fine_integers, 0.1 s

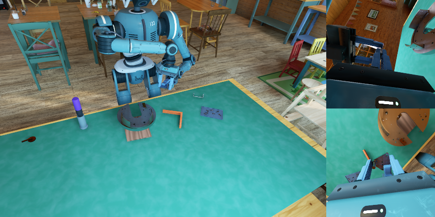R 456 -1 268, 11 -13 -99, -71 -71 2, 49. L 428 6 255, 63 -76 17, 11 -13 -98, 5. Base. Camera 1229 -423 876, -66 36 -66, 43 90 6
45559,-135,26838,28190,-11646,2326,4927,42813,581,25532,-5930,16362,-19480,536,0,0,0

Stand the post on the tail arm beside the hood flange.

45567,-115,26847,28201,-11655,2336,3931,42797,571,25557,-5917,16366,-19486,1935,0,0,0
